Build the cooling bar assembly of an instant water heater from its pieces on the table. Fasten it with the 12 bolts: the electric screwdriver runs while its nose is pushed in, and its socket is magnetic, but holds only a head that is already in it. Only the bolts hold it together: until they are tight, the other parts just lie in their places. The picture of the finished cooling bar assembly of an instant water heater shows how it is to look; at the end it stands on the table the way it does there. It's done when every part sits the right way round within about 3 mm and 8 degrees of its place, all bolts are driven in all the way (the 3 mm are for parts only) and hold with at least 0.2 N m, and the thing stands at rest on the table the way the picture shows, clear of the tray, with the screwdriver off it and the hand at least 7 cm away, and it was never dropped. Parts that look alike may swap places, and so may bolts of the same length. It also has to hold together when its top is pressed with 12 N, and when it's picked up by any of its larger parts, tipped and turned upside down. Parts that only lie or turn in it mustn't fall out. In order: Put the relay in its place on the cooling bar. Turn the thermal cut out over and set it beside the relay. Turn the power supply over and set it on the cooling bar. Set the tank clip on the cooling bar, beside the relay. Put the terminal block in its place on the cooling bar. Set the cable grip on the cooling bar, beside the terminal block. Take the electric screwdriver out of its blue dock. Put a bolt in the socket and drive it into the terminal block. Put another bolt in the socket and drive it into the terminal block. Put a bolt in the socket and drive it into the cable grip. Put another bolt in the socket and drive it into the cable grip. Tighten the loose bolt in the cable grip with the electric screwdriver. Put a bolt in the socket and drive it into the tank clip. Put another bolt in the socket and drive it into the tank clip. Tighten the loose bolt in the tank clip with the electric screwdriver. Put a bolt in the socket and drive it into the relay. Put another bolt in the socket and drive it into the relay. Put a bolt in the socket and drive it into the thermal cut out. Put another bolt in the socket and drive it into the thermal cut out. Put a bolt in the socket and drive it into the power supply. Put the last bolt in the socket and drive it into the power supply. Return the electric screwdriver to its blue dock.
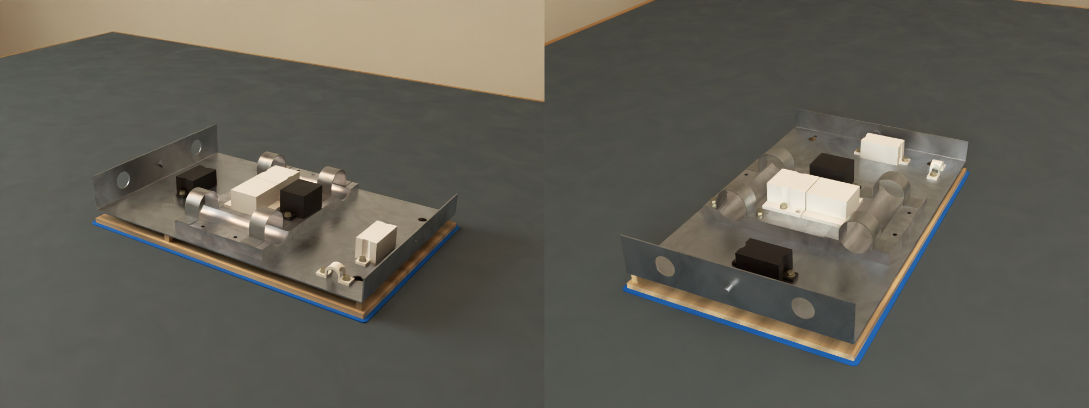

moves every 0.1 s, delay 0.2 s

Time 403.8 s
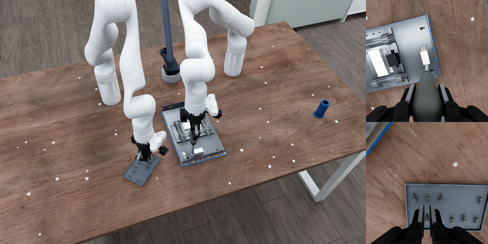C552 R468763405501600499456499410008e451616447 L515729417499600503508503400034e512635493

hold
hold
hold
hold
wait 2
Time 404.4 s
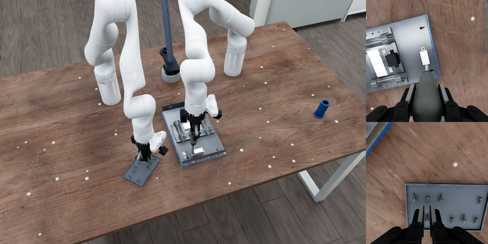C552 R468763405501600499456499410008e451616447 L515729417499600502508502400034e512635493

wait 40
R500501500 L500501500
R500503500 L500502500
R499505500500499500500 L500503500
R499507500500498500500 L500506501
R500508500 L500507501
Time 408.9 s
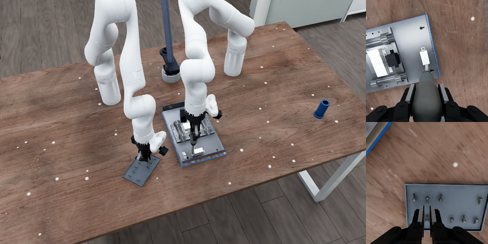C552 R468764405501600499456499410008e452616447 L515729417499600502508503400034e512635493

R501508501500499500500 L500507501
R500507500
R500506500
R500504500
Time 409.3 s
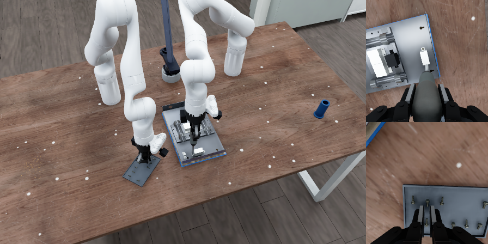C552 R468767405501600499458499409008e452618445 L515730417498600502508502400034e512635493

R500502500
hold
L500506500
R500501500500500500495
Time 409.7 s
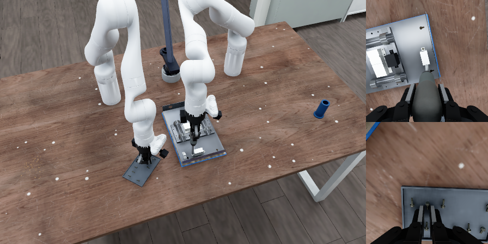C552 R468769405501600499458499409008e453619444 L515730417499600502508502400034e512635493

hold
hold
hold
hold
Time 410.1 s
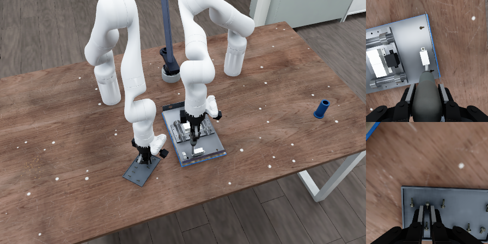C552 R468769405501600499458499409001e453619444 L515730417499600503508503400034e512635492

hold
hold
hold
hold
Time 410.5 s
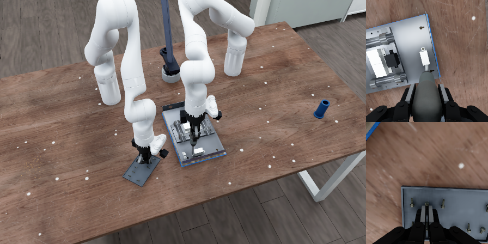C552 R468769405501600499458499409002e453619444 L515730417499600502508503400034e512635492

hold
R500500500
R500495500 L499505500
R500490499
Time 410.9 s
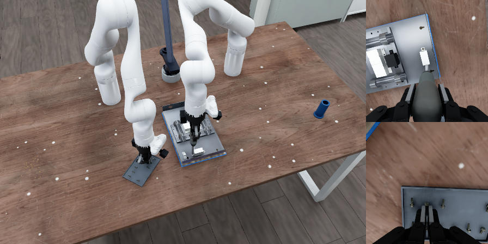C552 R468769405501600499458499409002e453619444 L515730417499600502508503400034e512635492

R500487499 L500505500
R500490500
L500505500
hold
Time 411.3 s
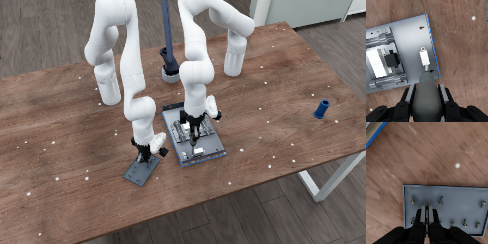C552 R468765405501600499458499409002e452617446 L514730417499600503508503400034e512636492

hold
hold
hold
L500505500
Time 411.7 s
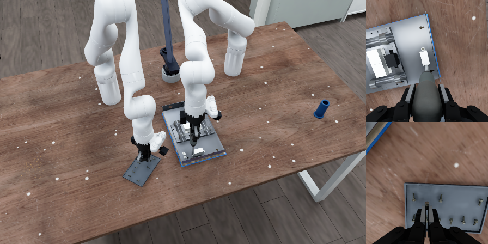C552 R468764405501600499458499409002e451616447 L514730417499600503508503400034e512636492

hold
hold
L500505501
hold
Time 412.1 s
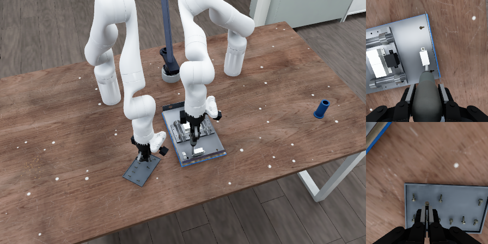C552 R468764405501600499458499409002e451616447 L514731417499600503508503400034e512636492

L500505500
hold
hold
hold
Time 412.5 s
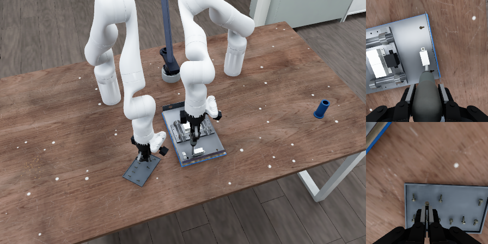C552 R468764405501600499458499409002e451616447 L515731417499600503508503400034e512636492

L500505501
hold
L500505500
hold
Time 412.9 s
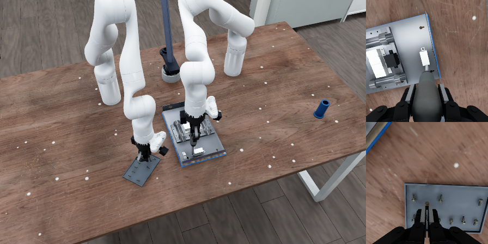C552 R468764405501600499458499409002e451616447 L515731417499600503508503400034e512636492

L500506500
hold
hold
hold
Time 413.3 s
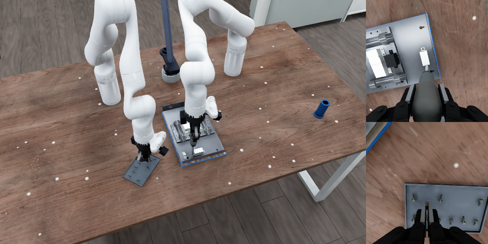C552 R468764405501600499458499409002e451616447 L515731417499600503508503400034e512636492

hold
hold
hold
hold
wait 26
